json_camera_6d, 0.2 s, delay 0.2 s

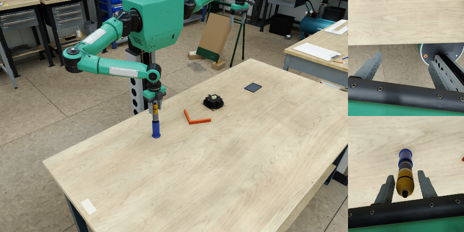R -96 -34 1385, 0 81 58, 73 -40 55, 46. L 422 -622 1803, -1 81 58, -85 30 -43, 92. Base. Camera 960, 0 -81 -59
{"right": {"position": [-0.096, -0.034, 1.385], "rotation": [-0.679, -0.430, 0.595, 0.734, -0.395, 0.552], "gripper": 0.046}, "left": {"position": [0.422, -0.622, 1.803], "rotation": [0.525, 0.501, -0.688, -0.851, 0.302, -0.429], "gripper": 0.092}, "base": [0.000, 0.000, 0.000]}

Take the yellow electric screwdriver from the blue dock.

{"right": {"position": [-0.096, -0.014, 1.400], "rotation": [-0.679, -0.428, 0.597, 0.734, -0.395, 0.552], "gripper": 0.045}, "left": {"position": [0.422, -0.622, 1.803], "rotation": [0.525, 0.501, -0.688, -0.851, 0.301, -0.430], "gripper": 0.092}, "base": [0.000, 0.000, 0.000]}
